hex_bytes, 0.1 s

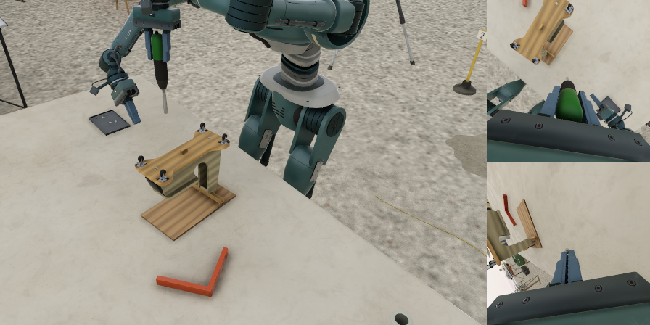R -351 706 1185, 40 74 -54, -52 67 53, 2. L -223 433 1053, -5 99 -14, -95 0 31, 34. Base. Camera 800, 0 60 80, 100 0 0

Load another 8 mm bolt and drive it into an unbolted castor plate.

7FF75785C8AA84461AFFC7D9803817800800800FFF800800800
